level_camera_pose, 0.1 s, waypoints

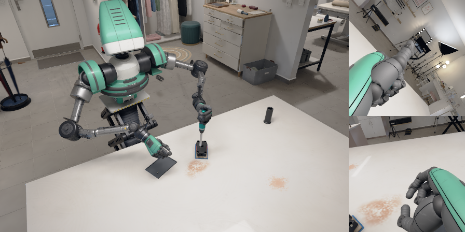R -51 862 907, 74 66 11, 25 -12 -96, 4, tips 18 33 107, 18 61 108, 6 44 74, -10 41 66, -21 39 60. L 83 686 948, -56 -6 -83, -83 1 56, 0, tips 66 -94 80, 22 -36 65, 5 -35 67, -11 -28 58, -27 -36 69. Base. Camera 1738, -2 58 82, 100 4 0
R487716477574566511525488404004t500500500i500500500m500500500r500500500l500500500 L521671487444494417417501556000t500500500i500500500m500500500r500500500l500500500 B500500500

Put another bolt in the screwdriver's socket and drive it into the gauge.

R487715477574566512525488404005 L520674487444499417417504556000t498498500i500498496m501497496r500497497l500499499
